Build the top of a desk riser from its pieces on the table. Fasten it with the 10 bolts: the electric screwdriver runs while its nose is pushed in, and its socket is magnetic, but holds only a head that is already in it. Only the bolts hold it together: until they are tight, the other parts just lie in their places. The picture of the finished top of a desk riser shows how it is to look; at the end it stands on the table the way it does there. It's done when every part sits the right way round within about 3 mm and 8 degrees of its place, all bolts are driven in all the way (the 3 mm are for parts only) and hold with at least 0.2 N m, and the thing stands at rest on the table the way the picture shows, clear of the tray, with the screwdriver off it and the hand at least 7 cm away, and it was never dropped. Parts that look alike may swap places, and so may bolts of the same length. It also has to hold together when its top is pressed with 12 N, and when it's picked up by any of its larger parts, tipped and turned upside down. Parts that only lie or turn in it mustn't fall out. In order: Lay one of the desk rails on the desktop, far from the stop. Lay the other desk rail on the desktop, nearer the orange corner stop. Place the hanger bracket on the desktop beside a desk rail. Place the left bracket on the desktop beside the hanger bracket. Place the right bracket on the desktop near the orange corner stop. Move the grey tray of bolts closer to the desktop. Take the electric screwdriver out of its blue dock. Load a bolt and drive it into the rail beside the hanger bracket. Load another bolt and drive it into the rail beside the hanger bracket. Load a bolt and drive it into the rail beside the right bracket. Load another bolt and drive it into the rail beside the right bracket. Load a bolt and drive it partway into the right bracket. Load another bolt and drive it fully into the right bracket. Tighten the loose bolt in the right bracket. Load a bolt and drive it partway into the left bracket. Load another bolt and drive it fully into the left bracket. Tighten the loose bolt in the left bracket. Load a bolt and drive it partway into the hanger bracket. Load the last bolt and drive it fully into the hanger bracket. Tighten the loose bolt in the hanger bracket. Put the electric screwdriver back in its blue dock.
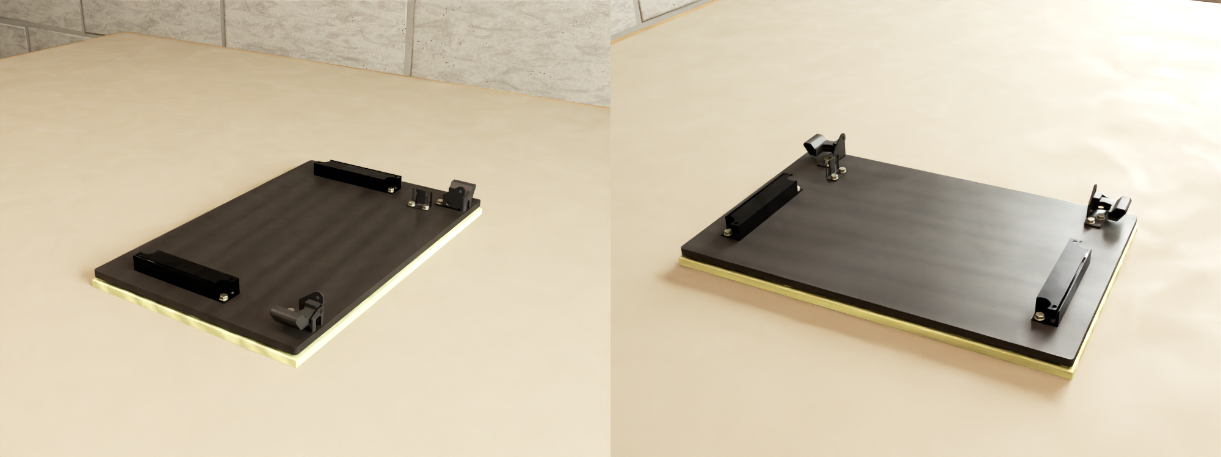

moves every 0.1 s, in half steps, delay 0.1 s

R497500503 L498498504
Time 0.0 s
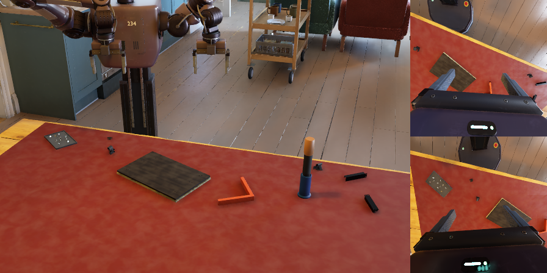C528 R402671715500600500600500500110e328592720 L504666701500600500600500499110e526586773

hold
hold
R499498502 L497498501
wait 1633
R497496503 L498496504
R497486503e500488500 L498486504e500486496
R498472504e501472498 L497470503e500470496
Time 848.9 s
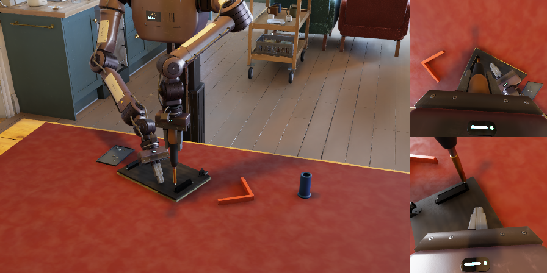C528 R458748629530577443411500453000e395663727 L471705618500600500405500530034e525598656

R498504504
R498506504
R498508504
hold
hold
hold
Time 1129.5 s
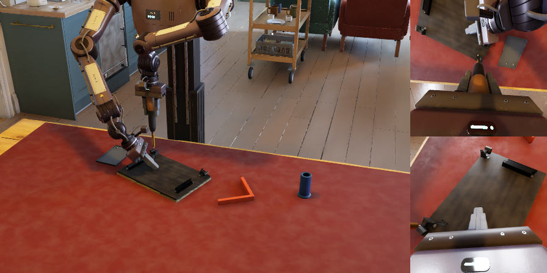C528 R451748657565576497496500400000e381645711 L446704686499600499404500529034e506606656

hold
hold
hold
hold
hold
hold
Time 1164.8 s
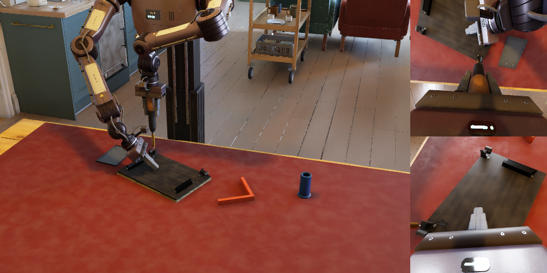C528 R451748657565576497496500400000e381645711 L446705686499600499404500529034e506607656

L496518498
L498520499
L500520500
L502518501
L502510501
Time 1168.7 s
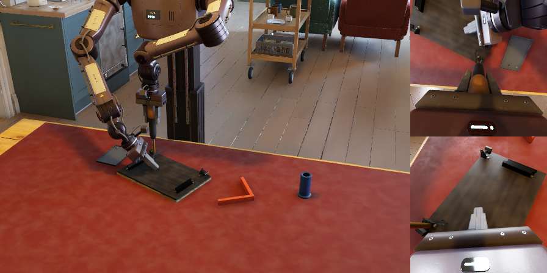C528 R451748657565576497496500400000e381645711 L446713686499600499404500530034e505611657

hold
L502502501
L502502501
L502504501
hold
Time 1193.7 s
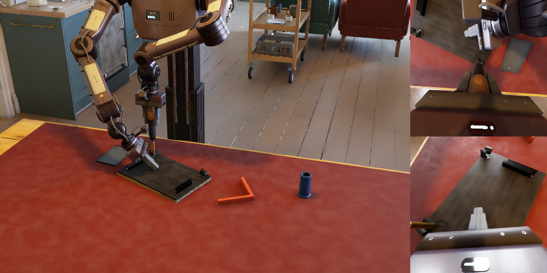C528 R451748657565576497496500400000e381645711 L446713683499600499404500529034e506611656

hold
L502502501
L502502501
L502504501
L501506503
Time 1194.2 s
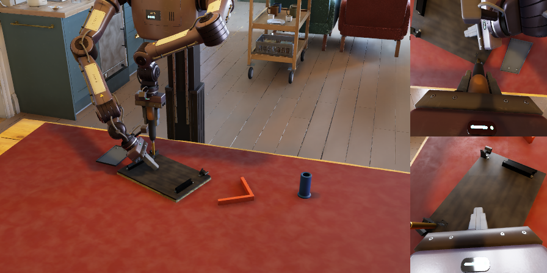C528 R451748657565576497496499400000e381645711 L445713683499600499404500530034e506611657

hold
hold
L502506501
hold
hold
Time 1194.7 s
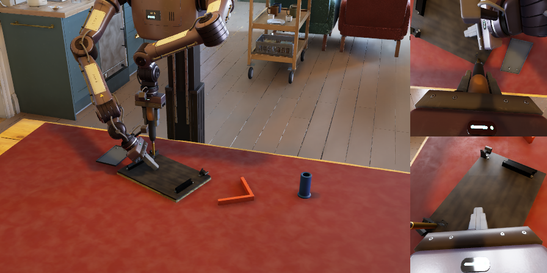C528 R451748657565576497496499400000e381645711 L445714683500600498404500530034e505611657

L502504501
hold
hold
L502504501
hold
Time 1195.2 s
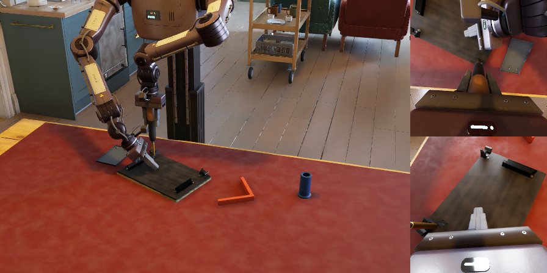C528 R451748657565576497496499400000e381645711 L445714683499600499404500530034e505611657

L502506501
hold
hold
hold
L502506501
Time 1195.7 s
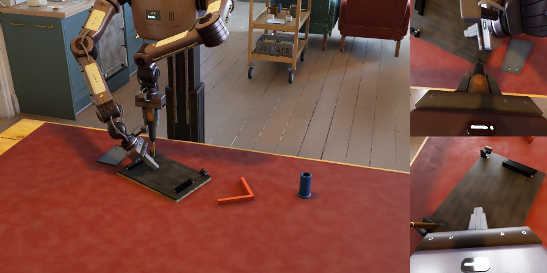C528 R451748657565576497496499400000e381645711 L445714683499600499404500530034e505612657

hold
L501506503
L501506503
hold
L502506501
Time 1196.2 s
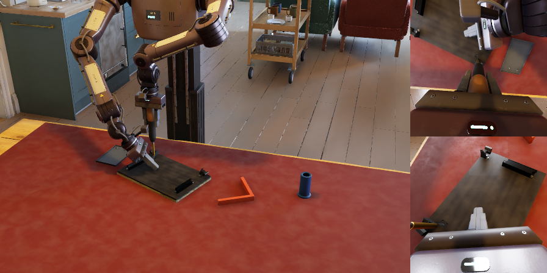C528 R451748657565576497496499400000e381645711 L445715683500600498404500530034e505612657

hold
L502506501
hold
L501508503
hold
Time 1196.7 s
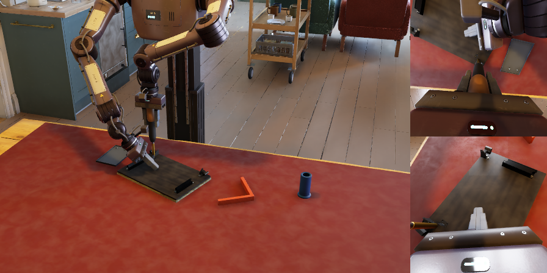C528 R451748657565576497496499400000e381645711 L445715683500600499404500529034e505612657

hold
hold
hold
hold
hold
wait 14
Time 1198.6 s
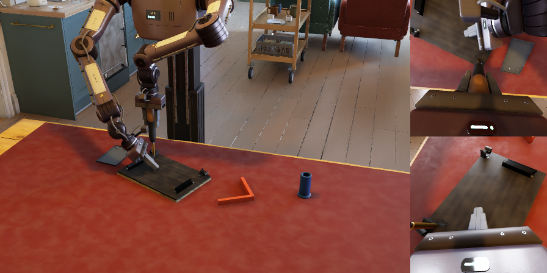C528 R451748657565576497496499400000e381645711 L445715683500600498404500529034e505612657

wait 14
L502504501
L502502501
L501496503
L501490503
L501484503
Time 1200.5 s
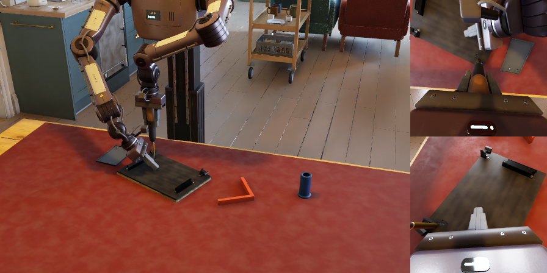C528 R451748657565576497496500400000e381645711 L445714683500600498404500530034e505612657

L501472503
L501468503
L500474500
R498506504 L500480500
R498500504 L500484500
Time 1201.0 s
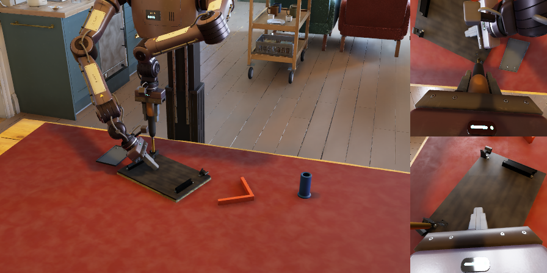C528 R451748657565576497496500400000e381645711 L445708683499600499404500530034e506609656

R498486504 L502488501
R498470506502502501514 L502488501
R492460514507508503508 L501488503
R483458523517516507500 L500488504
R468470538529528513500 L500490504
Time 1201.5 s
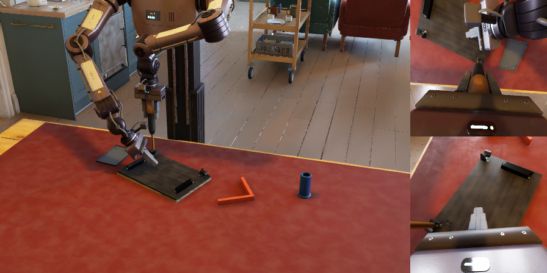C528 R450743658564577497493502400000e375642712 L445705682499600499404500529034e507607656

R455484553540540517500 L502490501
R446498564546548520500 L501488498500502500500
R442504569549554523500 L501484492500506504500
R441504570549558528500 L503476477502516512500
R441504570546560531500 L504468460503526519500
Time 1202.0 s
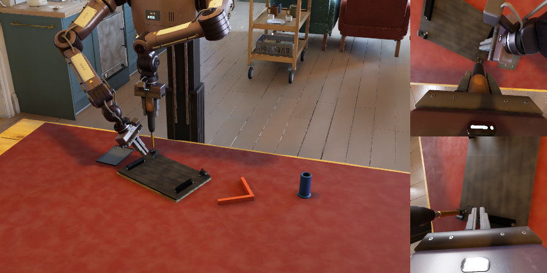C528 R437740672551586506453533418006e364641719 L445703682498600499405499532034e509605655

R439504571543562532500 L506460441504538526500e592468503
R438502569540562533500 L508452427503546534500
R439502570537562536500 L509446419499550539500
R439502570534564537500 L506444420496550540500
R440502568530564537500 L505448428495546537500
